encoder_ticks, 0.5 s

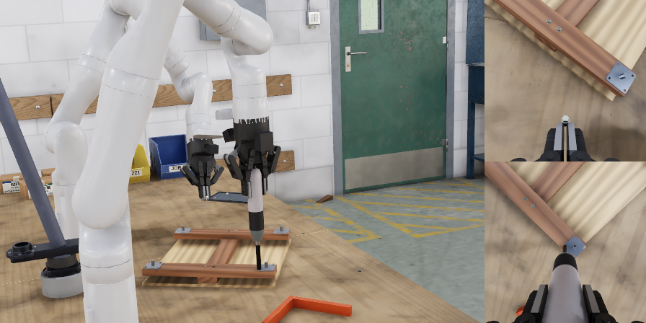R joints -12 19 -46 105 16 61 65, 400 -177 228, 1 1 -100, 97 26 1, 32. L joints -19 32 -10 115 -27 48 112, 412 270 110, -10 -45 -89, -98 -12 17, 2. Camera -75 -1509 584, 31 93 -21, 94 -33 -5
1916,2269,1524,3247,2226,2746,2785,32,1831,2407,1931,3360,1741,2590,3320,2

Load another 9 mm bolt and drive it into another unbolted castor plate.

1916,2272,1525,3252,2227,2740,2784,0,1831,2407,1931,3360,1741,2590,3321,1
